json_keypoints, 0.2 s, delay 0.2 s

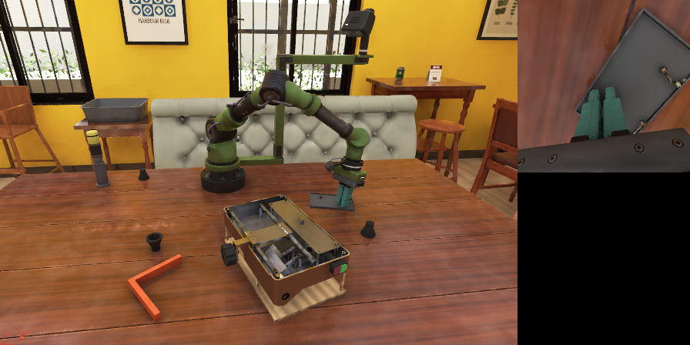R 218 393 17, 6 -11 -99, -88 -47 0, 8. Camera 1075 -6 535, -90 12 -42, 13 99 1
{"arm": {"points": [211.1, 406.5, 136.4, 230.9, 399.5, 17.4, 205.9, 386.1, 17.4]}}

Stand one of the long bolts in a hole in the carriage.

{"arm": {"points": [211.6, 403.1, 150.8, 229.6, 392.7, 32.2, 211.9, 382.9, 32.1]}}
